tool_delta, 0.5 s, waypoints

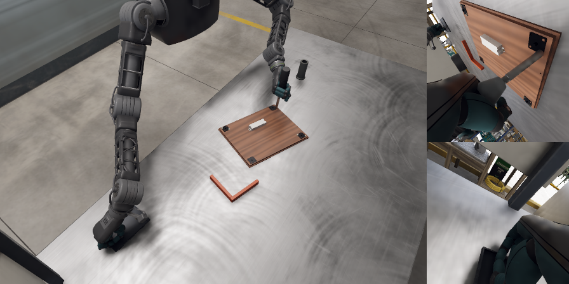R -327 962 380, 0 100 0, -80 0 -60, 0, tips 17 40 106, 19 52 106, 6 43 73, -10 40 64. L 338 841 960, 74 25 -63, 68 -32 66, 0, tips 37 -65 102, 20 -35 72, 5 -34 71, -9 -30 68. Base. Camera 962, 0 76 65, 100 0 0

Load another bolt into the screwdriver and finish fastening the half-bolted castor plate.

R498498504501499499500t501504498i501497500m500500494r500501494 L506500500499499499500t497495497i502491484m501490483r500488481 B500500500
